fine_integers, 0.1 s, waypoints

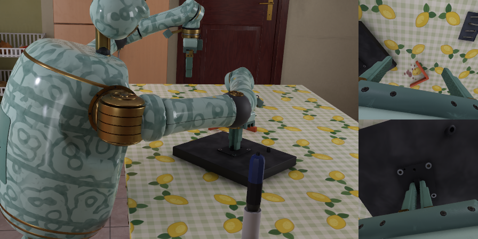R 594 55 57, 0 0 -100, 36 -93 0, 9. L 569 380 232, 0 0 -100, 40 92 0, 110. Base. Camera -173 -1228 617, 39 87 -31, 92 -39 4
59388,5480,5720,30858,5705,53,907,56939,38001,23239,-6439,-30739,15,10994,0,0,0

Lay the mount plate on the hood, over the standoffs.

59374,5524,5343,30912,5632,-46,49,56882,37906,23285,-6306,-30702,87,10994,21,29,7
